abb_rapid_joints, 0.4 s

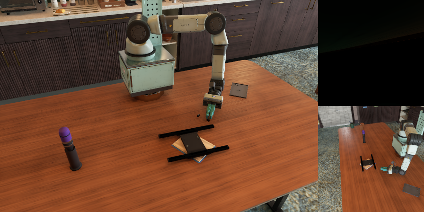R joints -70 80 -8 98 -69 68 -5, 355 207 791, 74 -62 -27, 64 76 1, 6. Camera 1099 -329 1505, -76 28 -59, 35 94 -1
MoveAbsJ [-70.0,79.6,-8.2,97.8,-69.4,67.8,-5.3], vmax, fine, tool0;
g_MoveTo 6.0;

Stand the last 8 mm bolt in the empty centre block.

MoveAbsJ [-70.1,79.7,-8.3,98.3,-69.5,67.6,-4.8], vmax, fine, tool0;
g_MoveTo 0.0;
